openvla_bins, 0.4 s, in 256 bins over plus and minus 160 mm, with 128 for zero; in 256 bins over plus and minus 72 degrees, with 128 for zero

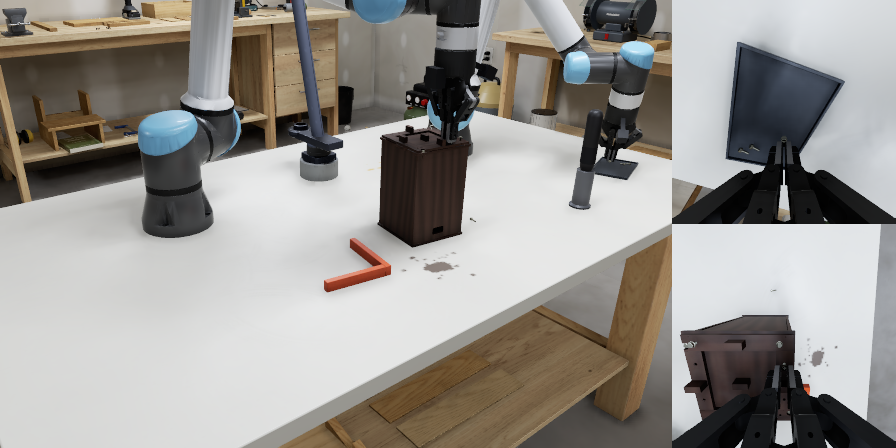R 217 -183 1150, 0 91 42, 49 36 -79, 6. L 740 -194 1619, 7 76 64, -96 -12 25, 2. Camera 544, 0 -91 -42

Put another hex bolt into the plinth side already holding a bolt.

128 128 128 128 128 128 34 80 111 100 116 136 148 0
